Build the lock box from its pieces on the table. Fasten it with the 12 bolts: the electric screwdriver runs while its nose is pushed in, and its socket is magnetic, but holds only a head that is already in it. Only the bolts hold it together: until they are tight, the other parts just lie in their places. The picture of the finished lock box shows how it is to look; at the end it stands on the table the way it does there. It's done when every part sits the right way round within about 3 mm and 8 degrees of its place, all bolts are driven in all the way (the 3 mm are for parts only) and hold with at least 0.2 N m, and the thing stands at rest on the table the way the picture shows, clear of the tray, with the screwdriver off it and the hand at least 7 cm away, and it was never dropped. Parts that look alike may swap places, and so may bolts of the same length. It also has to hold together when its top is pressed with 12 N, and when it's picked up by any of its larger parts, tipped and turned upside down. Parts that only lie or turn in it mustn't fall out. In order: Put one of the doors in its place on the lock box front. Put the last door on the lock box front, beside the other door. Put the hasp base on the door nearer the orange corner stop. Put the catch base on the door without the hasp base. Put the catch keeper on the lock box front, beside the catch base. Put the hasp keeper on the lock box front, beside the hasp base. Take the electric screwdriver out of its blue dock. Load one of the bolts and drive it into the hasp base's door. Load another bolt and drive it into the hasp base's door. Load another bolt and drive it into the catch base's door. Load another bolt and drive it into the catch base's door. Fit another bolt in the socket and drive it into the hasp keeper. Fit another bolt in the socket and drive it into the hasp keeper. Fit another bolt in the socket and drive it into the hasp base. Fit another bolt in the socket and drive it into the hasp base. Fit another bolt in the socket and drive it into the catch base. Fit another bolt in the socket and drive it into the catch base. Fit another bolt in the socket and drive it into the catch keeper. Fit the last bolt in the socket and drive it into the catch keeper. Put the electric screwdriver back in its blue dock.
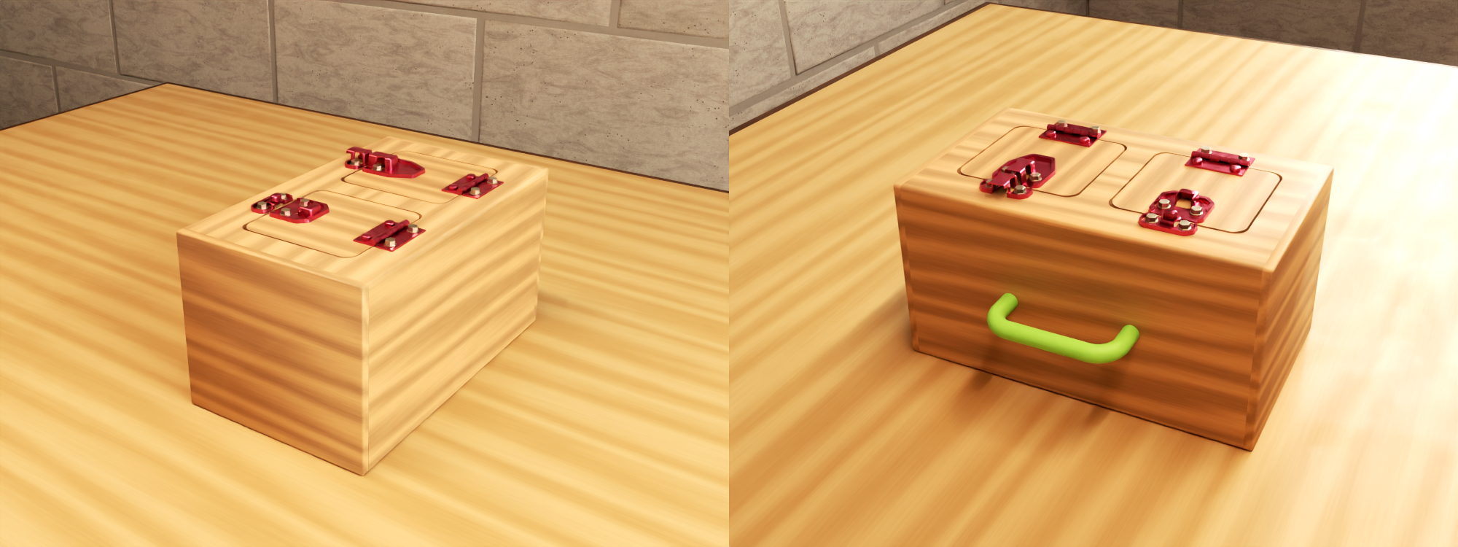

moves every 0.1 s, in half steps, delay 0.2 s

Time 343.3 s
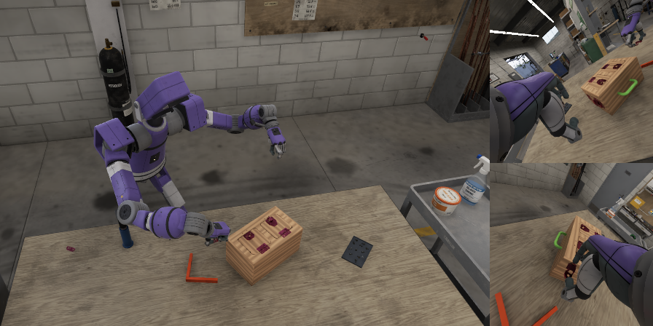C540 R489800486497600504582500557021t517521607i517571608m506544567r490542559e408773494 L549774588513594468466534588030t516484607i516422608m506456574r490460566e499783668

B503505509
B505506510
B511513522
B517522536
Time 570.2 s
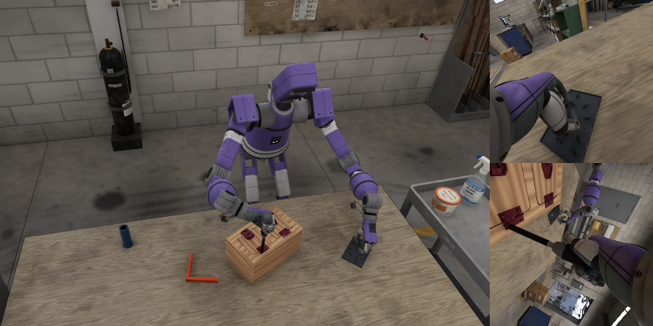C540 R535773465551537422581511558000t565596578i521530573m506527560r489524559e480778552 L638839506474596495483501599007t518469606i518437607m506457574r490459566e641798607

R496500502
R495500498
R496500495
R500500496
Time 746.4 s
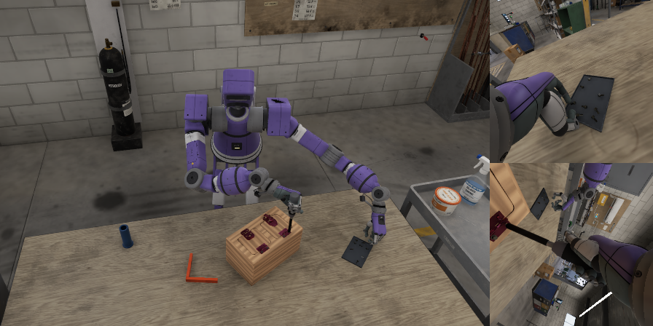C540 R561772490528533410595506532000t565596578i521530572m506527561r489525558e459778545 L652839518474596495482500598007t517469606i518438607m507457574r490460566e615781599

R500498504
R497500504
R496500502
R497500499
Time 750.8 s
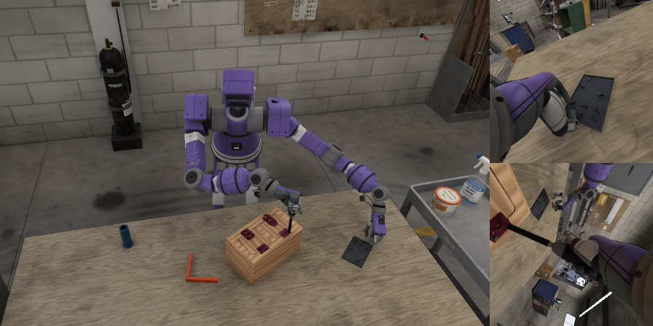C540 R560773490529532410594506532000t565596578i521530572m505527561r489525558e458777545 L652839518474596495482500598007t517469606i518438607m507457574r490460566e615781599

hold
hold
R499508498
hold
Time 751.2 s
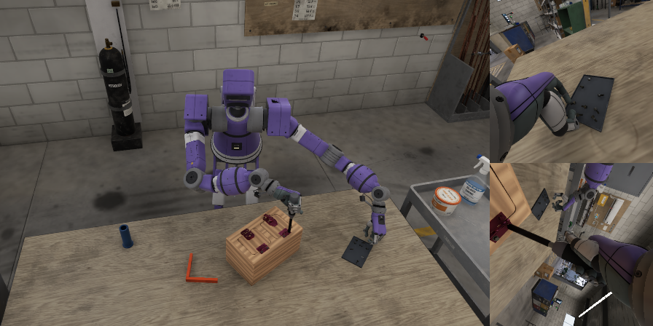C540 R560773490529532410594507532000t565596578i521530572m505527561r489525558e458777545 L652839518474596495482500598007t517469606i518438607m507457574r490460566e615781599

hold
R499510498
hold
hold
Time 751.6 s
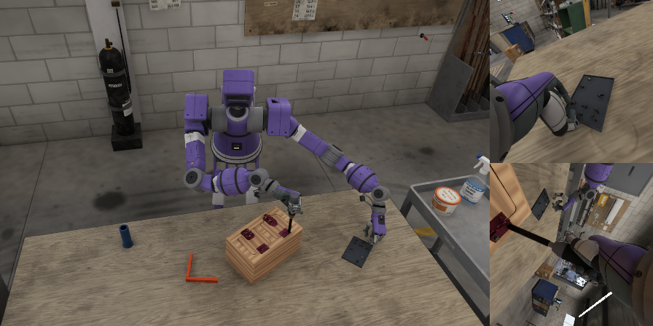C540 R560773490529532410594507532000t565596578i521530572m505527561r489525558e458777545 L652839518474596495482500598007t517469606i518438607m507457574r490460566e615781599

hold
hold
hold
R500508500
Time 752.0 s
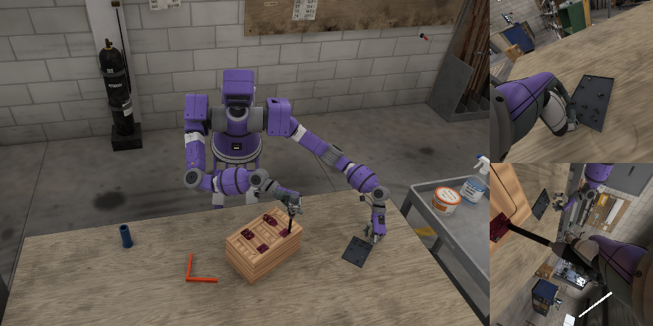C540 R560773490529532410594507532000t565596578i521530572m505527561r489525558e458777545 L652839518474596495482500598007t517469606i518438607m507457574r490460566e615781599

hold
R499508498
R499508498
hold
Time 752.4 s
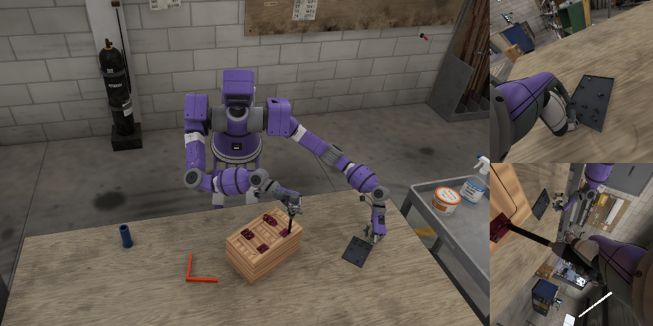C540 R560774490529532410594507532000t565596578i521530572m505527561r489525558e458777545 L652839518474596495482500598007t517469606i518438607m507457574r490460566e615781599

R499508498
hold
R500510500
hold
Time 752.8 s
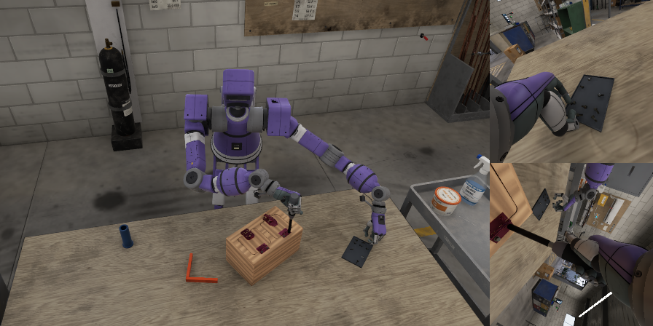C540 R560774490529532410594507532000t565596578i521530572m505527561r489525558e458777545 L652839518474596495482500598007t517469606i518438607m507457574r490460566e615781599

R499508498
hold
hold
hold
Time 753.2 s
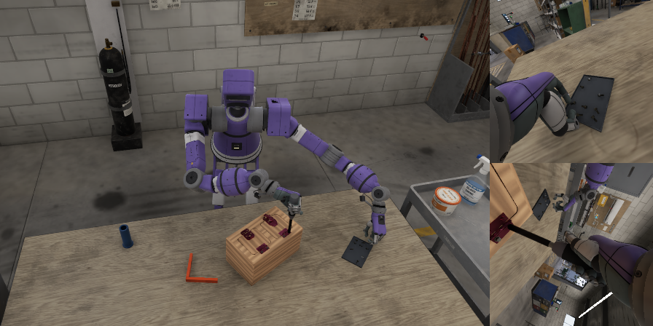C540 R561774490529532410594507532000t565596578i521530573m505527561r488525558e458777545 L652839518474596495482500598007t517469606i518438607m507457574r490460566e615781599

hold
hold
Re494500501
hold
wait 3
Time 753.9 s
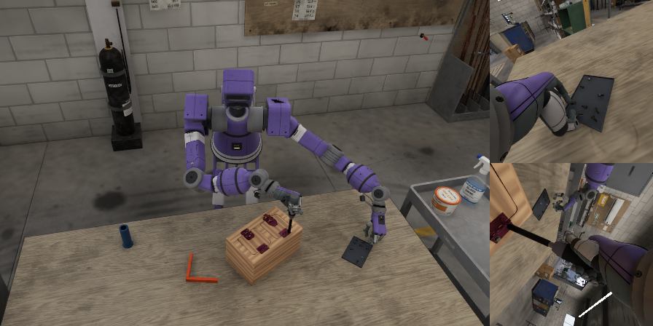C540 R561774490529532410594507532000t565596578i521530573m505527561r488525558e458777545 L652839518474596495482500598007t517469606i518438607m507457574r490460566e615781599

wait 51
R499506498
R500502500m500503498r500502495
R500496500i500499496
R499488503m500503499r500502496
R499478503500500500500
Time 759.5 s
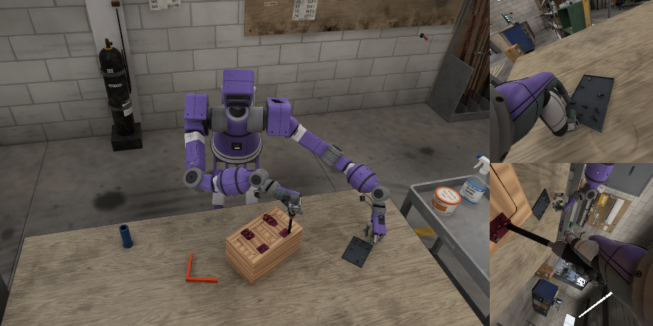C540 R561773490528532410594507532000t565596578i521530573m506527561r488524559e458776545 L652839518474596495482500598007t517469606i518438607m507457574r490460566e615781599

R501464502
R501462502i500500496
R501470502m499502498
R500482500
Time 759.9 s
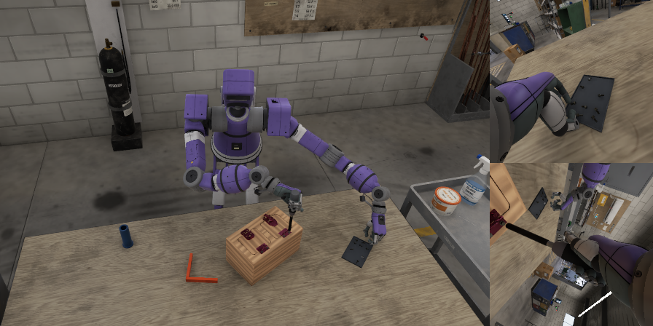C540 R561768490528532410594507532000t565596578i521530573m506527561r488525559e458773543 L652839518474596495482500598007t517469606i518438607m507457574r490460566e615781599

hold
hold
hold
hold
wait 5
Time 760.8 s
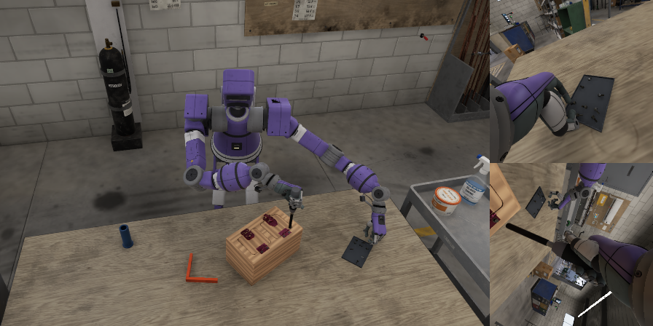C540 R561765490528532410594507532000t565596578i521530573m505527561r488525559e458772543 L652839518474596495482500598007t517469606i518438607m507457574r490460566e615781599

hold
Rr500502496
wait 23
L497502499
L494506496
L488514492
L481520487500498500500
L478524486
L482524489
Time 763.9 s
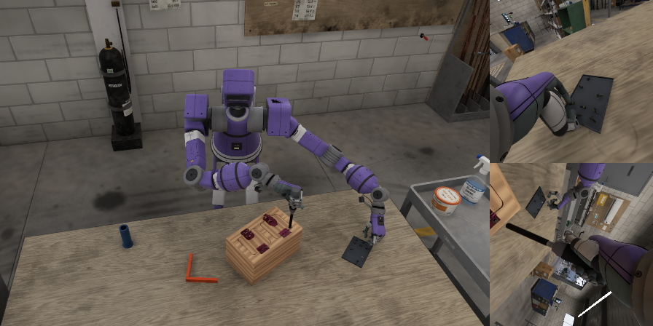C540 R561765490528532410594507532000t565596578i521530573m505527561r488525559e458772543 L650841517474596495482500598007t517469606i518438607m507457574r490460566e614783598

L488520492
L494518496
L497514499
L500510500
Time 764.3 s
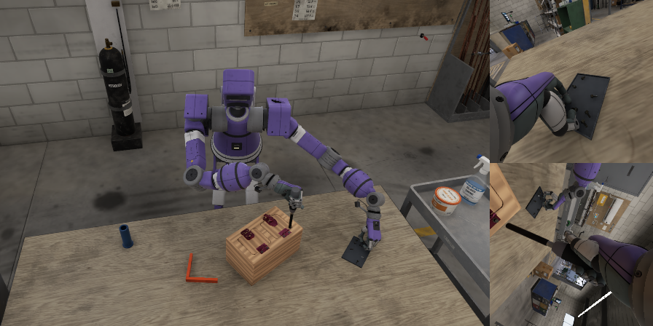C540 R561765490528532410594507532000t565596578i521530573m505527561r488525559e458772543 L646846515474596495481500598007t517469606i518438607m507457574r490460566e612785597

hold
hold
hold
hold
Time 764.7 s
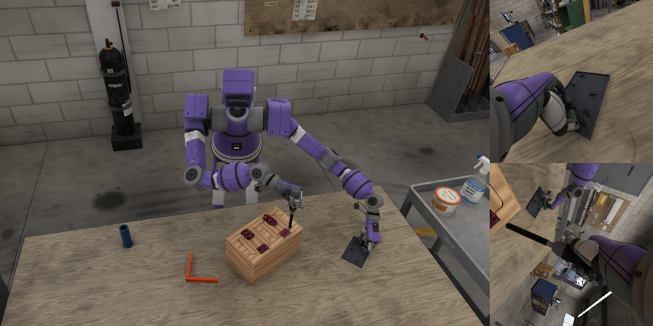C540 R561765490528532410594507532000t565596578i521530573m505527561r488525559e458772543 L646848514474596495481500598007t517469606i518438607m507457574r490460566e611786596

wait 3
L500502500
L500504500
hold
L500504500
Lt501500500
hold
hold
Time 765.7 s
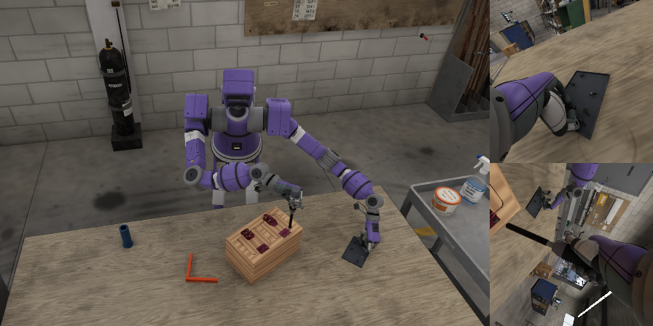C540 R561765490528532410594507532000t565596578i521530573m505527561r488525559e458772543 L647848514474596495481500598006t518468606i518438607m507457574r490460566e611786596

hold
L498502501
hold
Lt500501501
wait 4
Lt499501502
Lt499499501i500501500
Lt500499500
Lt500496498i500503499m500500498r500499498
L500504500i501504498m500500497r500500497
Lt500496499m500500497r500500497
Li500502500m500500497r500500497
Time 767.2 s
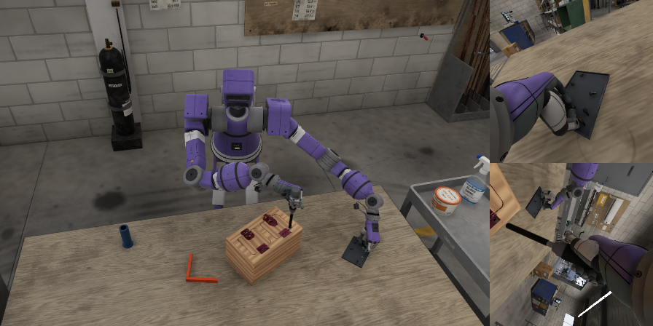C540 R561765490528532410594507532000t565596578i521530573m505527561r488525559e458772543 L646848515474596495481500598003t518466605i518439607m507457573r490460565e611786596

Lm500500497r500500497
Lt500499500i500501500m500500497r500500497
L500500500t500499500i500502500m500500497r500500497
Lt500498500m500500497r500499497
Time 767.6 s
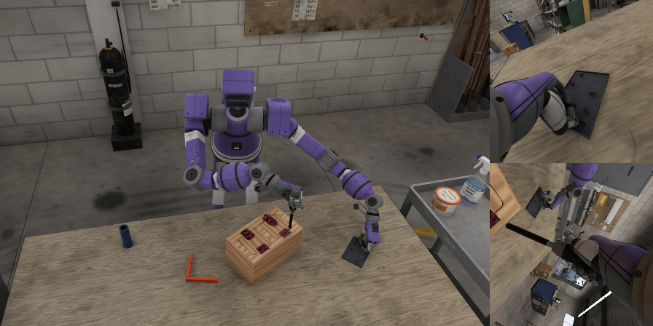C540 R561765490528532410594507532000t565596578i521530573m505527561r488525559e458772543 L646848514474596495481500598000t518463605i519442606m507457569r490460561e611786596

Li500502500m500500497
Lt500498500i500502500m500499498
Lm500499498r500499499
L500494500
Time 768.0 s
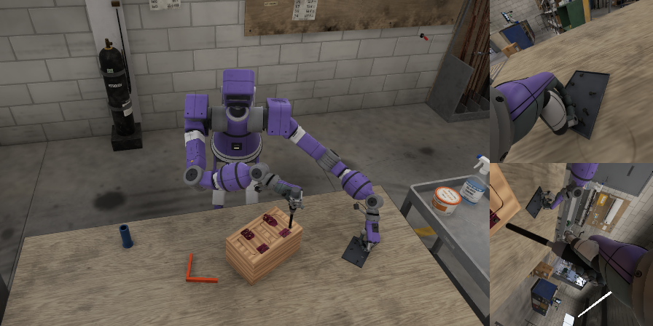C540 R561765490528532410594507532000t565596578i521530573m505527561r488525559e458772543 L646848514474596495481500598000t518461605i519444606m507456565r490459558e611786596

Lt500499500i500501500m500500501r500499500
L500504500t500498500i500502500m500500501
hold
L500504500t500498499m500500499
